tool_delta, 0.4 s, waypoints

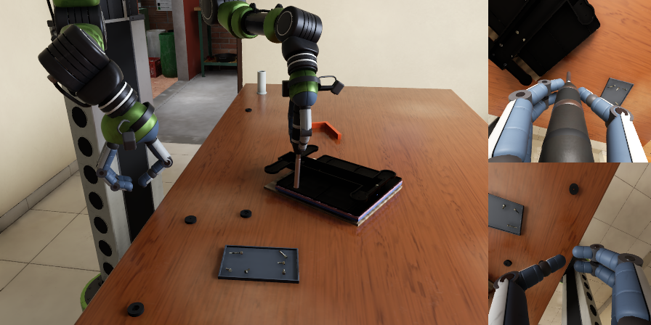R -196 339 628, -4 100 -3, -95 -5 -32, 9, tips 0 -14 130, 12 13 131, -12 13 131. L 117 331 811, 1 100 2, 6 2 -100, 20, tips 0 19 145, 12 -16 146, -12 -20 146. Base. Camera 511, -1 42 91, 100 2 0

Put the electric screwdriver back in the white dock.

R500500500500500500501t500501500i500499500m500499500 L649475486498504476485t500469483i500523489m500528487 B500500500
